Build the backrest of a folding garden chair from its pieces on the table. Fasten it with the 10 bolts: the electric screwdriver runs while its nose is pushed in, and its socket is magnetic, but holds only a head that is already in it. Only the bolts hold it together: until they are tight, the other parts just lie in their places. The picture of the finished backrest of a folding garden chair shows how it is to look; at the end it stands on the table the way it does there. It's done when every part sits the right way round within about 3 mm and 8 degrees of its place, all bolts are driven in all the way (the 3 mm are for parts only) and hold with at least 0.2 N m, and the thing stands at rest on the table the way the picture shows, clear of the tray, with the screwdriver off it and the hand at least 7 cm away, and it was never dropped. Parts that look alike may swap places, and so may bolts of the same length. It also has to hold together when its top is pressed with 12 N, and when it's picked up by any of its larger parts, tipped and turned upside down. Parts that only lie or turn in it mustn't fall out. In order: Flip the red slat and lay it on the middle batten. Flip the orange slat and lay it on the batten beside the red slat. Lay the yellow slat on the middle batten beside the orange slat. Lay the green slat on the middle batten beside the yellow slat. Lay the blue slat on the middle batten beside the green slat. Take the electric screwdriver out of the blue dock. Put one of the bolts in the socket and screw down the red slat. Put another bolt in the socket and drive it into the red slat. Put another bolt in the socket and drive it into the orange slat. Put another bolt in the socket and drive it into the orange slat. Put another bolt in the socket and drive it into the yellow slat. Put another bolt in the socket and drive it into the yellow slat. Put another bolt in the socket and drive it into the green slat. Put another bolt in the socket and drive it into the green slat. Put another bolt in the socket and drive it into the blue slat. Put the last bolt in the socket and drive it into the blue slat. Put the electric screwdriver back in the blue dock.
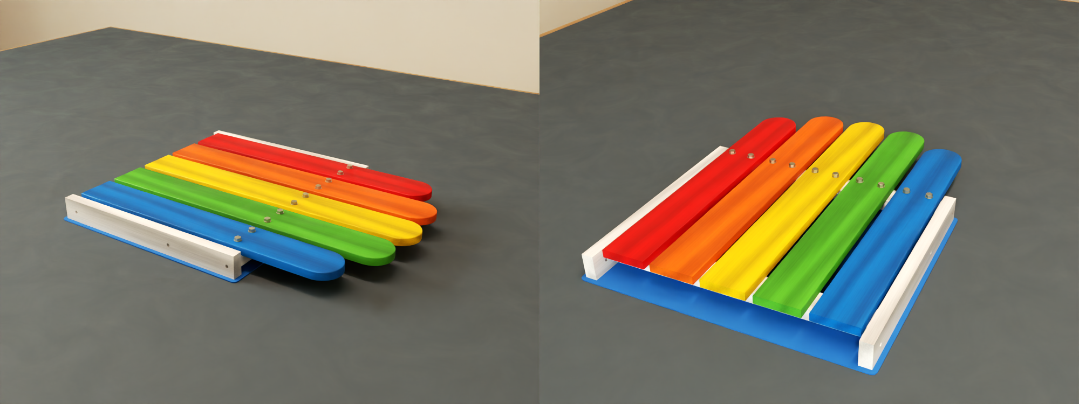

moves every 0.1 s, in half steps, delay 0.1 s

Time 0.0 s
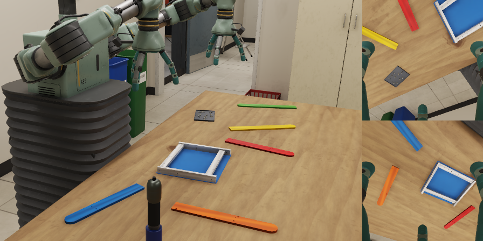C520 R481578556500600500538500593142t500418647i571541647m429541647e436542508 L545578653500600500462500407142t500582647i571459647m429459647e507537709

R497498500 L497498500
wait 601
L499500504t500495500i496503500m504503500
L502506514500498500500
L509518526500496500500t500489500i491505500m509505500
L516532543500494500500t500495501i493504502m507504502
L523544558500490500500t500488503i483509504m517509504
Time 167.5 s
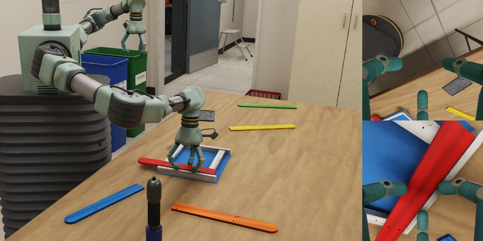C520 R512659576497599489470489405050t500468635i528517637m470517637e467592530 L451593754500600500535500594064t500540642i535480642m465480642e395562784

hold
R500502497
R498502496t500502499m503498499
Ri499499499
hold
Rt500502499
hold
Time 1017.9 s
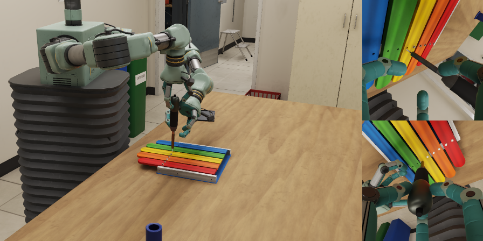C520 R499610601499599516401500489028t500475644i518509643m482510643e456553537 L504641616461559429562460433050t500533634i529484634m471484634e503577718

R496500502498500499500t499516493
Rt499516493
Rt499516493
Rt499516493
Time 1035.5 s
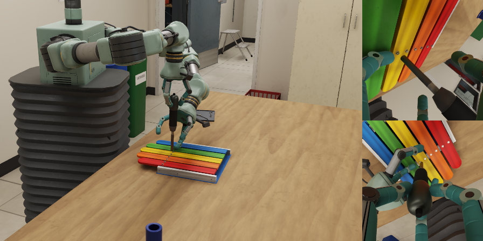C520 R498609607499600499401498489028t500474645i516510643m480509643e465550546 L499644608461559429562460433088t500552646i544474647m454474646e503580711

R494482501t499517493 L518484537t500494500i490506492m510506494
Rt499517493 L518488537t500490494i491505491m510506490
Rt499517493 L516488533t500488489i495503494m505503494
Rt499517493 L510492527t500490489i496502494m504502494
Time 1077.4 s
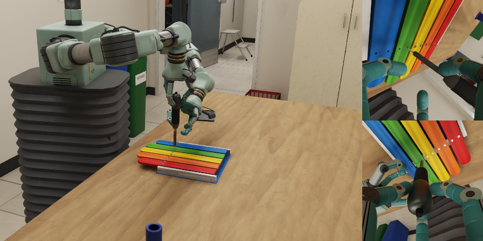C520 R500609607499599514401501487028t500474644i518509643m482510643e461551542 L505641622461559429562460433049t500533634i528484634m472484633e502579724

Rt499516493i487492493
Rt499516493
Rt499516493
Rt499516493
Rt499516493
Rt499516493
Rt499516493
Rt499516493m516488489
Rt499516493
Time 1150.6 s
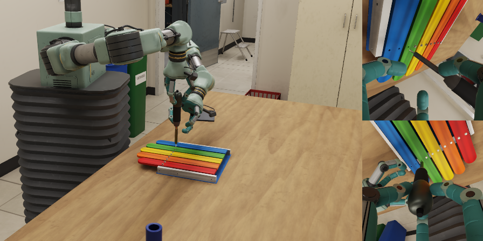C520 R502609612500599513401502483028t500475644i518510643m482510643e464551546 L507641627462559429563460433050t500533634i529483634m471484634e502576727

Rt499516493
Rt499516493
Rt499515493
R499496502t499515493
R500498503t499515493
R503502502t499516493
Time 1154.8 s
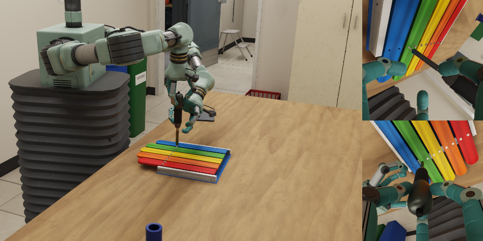C520 R503610613500599513401502483028t500475644i518510643m482510643e465551546 L507641627462559429563460433050t500533634i529483634m471484634e502576727

R497500493t499516493
R496500492t499516493
R496498492t499516493
R496500492t499516492
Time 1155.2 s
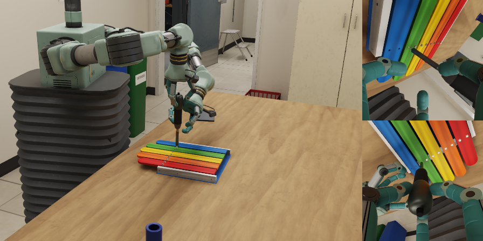C520 R503611611500599513401502483028t500475644i518510643m482510643e464552545 L507641627462559429563460433050t500533634i529483634m471484634e502576727

R497500490t499516493
R495500489t499516493i486492492
R494498491t499516493
R496498492t499516493m516489490
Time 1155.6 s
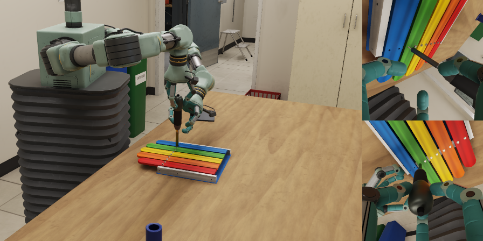C520 R502612609500599513401502483028t500475644i518510644m482510643e463553544 L507641627462559429563460433050t500533634i529483634m471484634e502576727

R496498495t499515493
R497500500t499515493
R497500508496500499500t499515493
R497500518494500498500t499515493m516488491
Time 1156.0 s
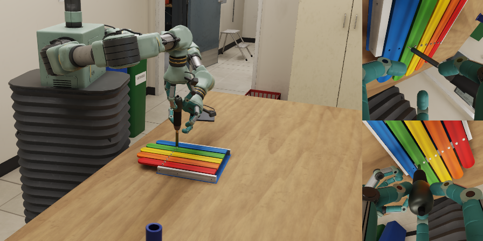C520 R502612609500599513401502483028t500475644i518510644m482510643e463553543 L507641627462559429563460433050t500533634i529483634m471484634e502576727

R497498525491500499500t499515493
R497496528491500499500t499515493
R498496530490500500500t499515493
R498498530491500499500t499515493
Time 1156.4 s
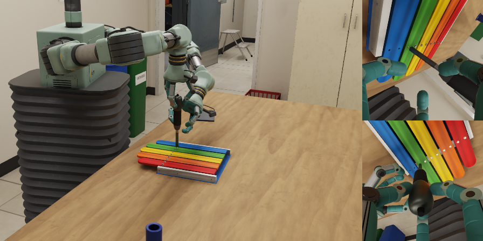C520 R502612613501600508401502483028t500475644i518510643m482510643e466551548 L507641627462559429563460433050t500533634i529483634m471484634e502576727

R498498530491500499500t499515493
R497498528491500499500t499515493
R497498522493500500500t499515493
R498498516496500499500t499515493
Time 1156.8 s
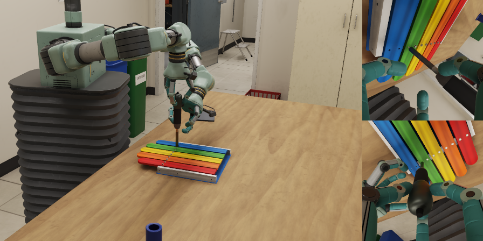C520 R502612618501600502401502483028t500475644i518510643m482510643e470549554 L507641627462559429563460433050t500533634i529483634m471484634e502576727

Rt499515493
Rt499515493
R497498500t499515493
Rt499515493
Rt499515493
Rt499515493i487492493
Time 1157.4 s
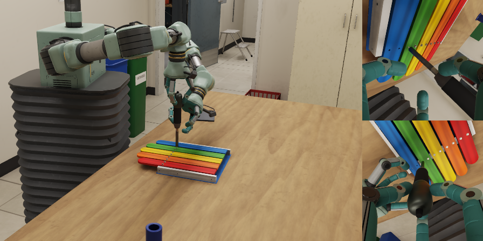C520 R502612619501600502401502483028t500475644i518510643m482510643e471548555 L507641627462559429563460433050t500533634i529483634m471484634e502576727

Rt499515493
Rt499515493e510522500
Rt499515493
Rt499515493
Rt499515493
Rt499515493
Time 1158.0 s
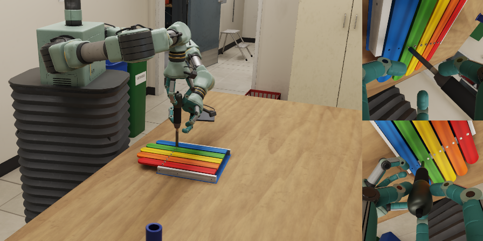C520 R502612619501600502401502483028t500475644i518510643m482510643e471551554 L507641627462559429563460433050t500533634i529483634m471484634e502576727

Rt499515493m517488490
Rt499515493
Rt499515493
Rt499515493
Rt499515493
Rt499515493
Rt499515493
Rt499515493
Rt499515493
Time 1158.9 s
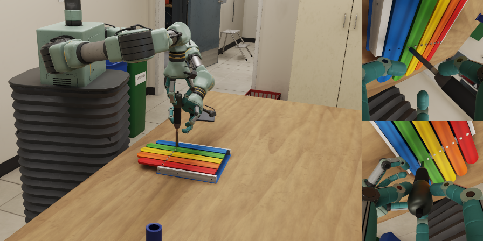C520 R502612619501600502401502483028t500475644i518510643m482510643e471551554 L507641627462559429563460433050t500533634i529483634m471484634e502575727

Rt499515493
Rt499515493
Rt499515493
Rt499515493
Rt499515493i488492493
Rt499515493
Rt499515493
Rt499515493
R497498500498500499500t499515493 L496496499
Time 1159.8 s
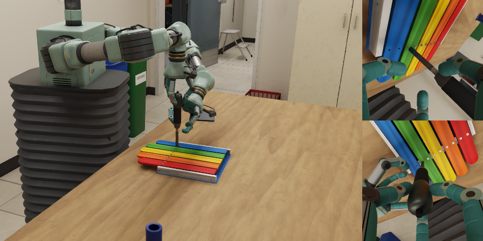C520 R502612619501600502401502483028t500475644i518510643m482510643e471551554 L507641627462559429563460433050t500533634i529483634m471484634e502575727

R497498500497502500500t499515493 L495490494
R497500500496502502500t499515493 L493484490
R499502502496502502500t499515493 L493476485
R499506502496500502500t499515493 L491472481
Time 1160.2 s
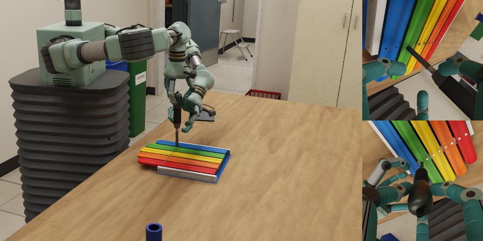C520 R502612618501600500401501484028t500475644i518510643m482510643e472550555 L506639626462559429562460433050t500533634i529483634m471484634e502575726

R497510500t499515493 L490470480
R497512500t499515493 L488472479
R497512498t499515493 L488476479
Rt499515493m517488490 L487484481
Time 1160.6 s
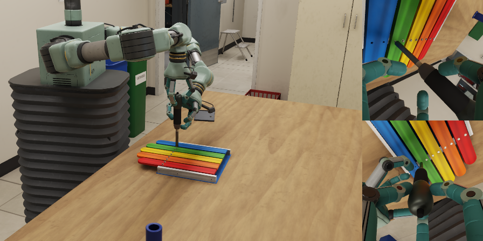C520 R502613619500600499401500484028t500475644i518510643m482510643e473551556 L504634622462559429562460433050t500533634i529483634m471484634e503571724

Rt499515493 L488490482
Rt499515493 L490496486
R497508500t499515493 L494498491
Rt499515493 L496498495
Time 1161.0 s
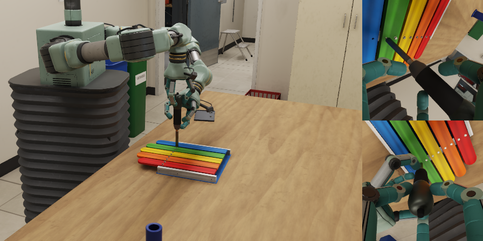C520 R502613618500600499401500484028t500475644i519510643m483511643e472551555 L503634619462559429562460433050t500533634i529483634m471484634e503570722

R497508500t499515494
Rt499515494
Rt499515494 Lt500496499i497502499m503502499
Rt499515494i486493494 Lt500495499i496503499m504502499
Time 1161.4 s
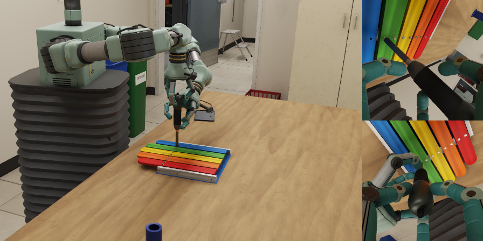C520 R502613618500600499401500484028t500475644i519509643m483511643e472551556 L503634619462559429563460433049t500532633i528484634m472484634e503570721

Rt499515493m515487490 Lm504502499
Rt499515493 Li497502500m503502500
Rt499515493i486493493 Li498501500m502501500
Rt499515494m515487491 Lt500499500
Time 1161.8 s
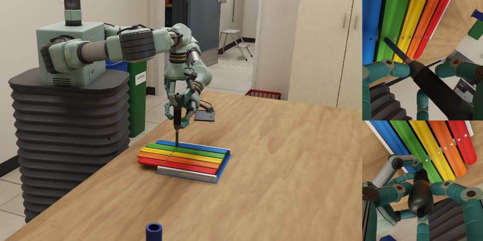C520 R502614618500600499401500484028t500475644i519510643m483511643e472551556 L503634619462559429563460433040t500528633i524486633m476486633e503570721

Rt499515494 Lt500496500i497502500m503502500
Rt499515494 Lt500495500i495502500m505503500
Rt499515494 Li495502500
R497508500t499515493 Lt500499499i497501498m503502498
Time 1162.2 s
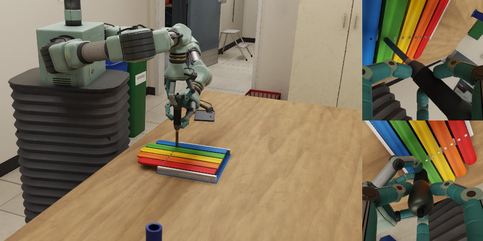C520 R502614618500600499401500484028t500475644i518510643m482511643e473551556 L503634619462559429563460433034t500525633i522488633m479488634e503570721

Rt499515493 Lt500495496i490506493m509505493
Rt499515494 Lt500490493i484509488m515509488
R496506499t499515494 Lt500489493i484509489m515509489
Rt499515494 Lt500490494m513509491
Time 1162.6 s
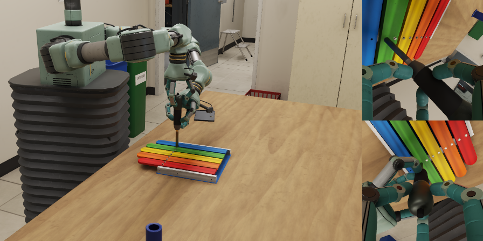C520 R502614618500600499401500484028t500475644i518510643m482511643e473551556 L503634619462559429562460433031t500524632i521488632m480488631e503570721

Rt499515494 Li485509490
Rt499515494 Li485509491m513508492
Rt499515494 Lt500491495i486508491m512508492
Rt499515494
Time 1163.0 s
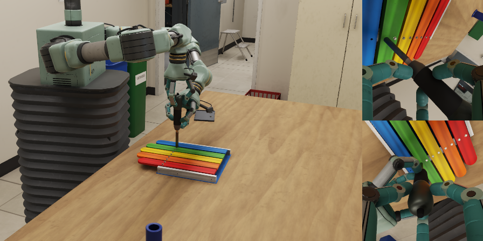C520 R502614618501600499401500484028t500475644i518510643m482510643e472551555 L503634619462559429562460433031t500524632i521488632m480488632e503570721

Rt499515494 L497498500m511508493
Rt499515494 Li487508492
Rt499515494m515487491
Rt499515494 Li488507493
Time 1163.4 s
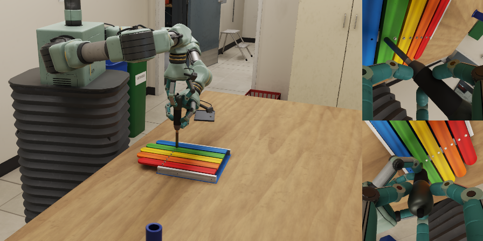C520 R502614618500600499401500484028t500475644i518510643m482510643e472551555 L503634619462559429562460433031t500524632i520489631m480488632e503570721

R496508502t499515494 Lt500492495
Rt499515493i486493493 Li489507494m510508493
Rt499515493
Rt499515493
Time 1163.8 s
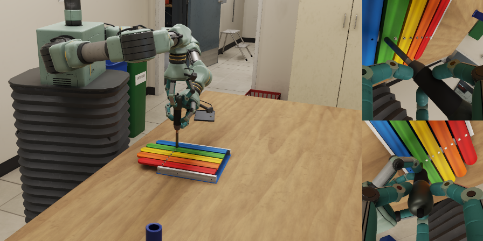C520 R502614618501600499401500484028t500475644i518510643m482510643e473551556 L503634619462560429562460433031t500524632i520489631m481488632e503570721

Rt499515494 L498498499
Rt499515494
R497508500t499515494
Rt499515493
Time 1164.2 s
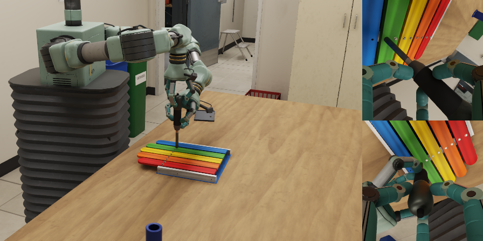C520 R502614618501600499401500484028t500475644i518510643m482510643e473551556 L503634619462559429562460433031t500524632i520489631m481488632e503570721

Rt499515493i485494493 Lm509508494
Rt499515493 L497498500
R497508498t499515494i482496493m511483492 Li496504498m511509492
Rt499515494 Li496502500m509509493
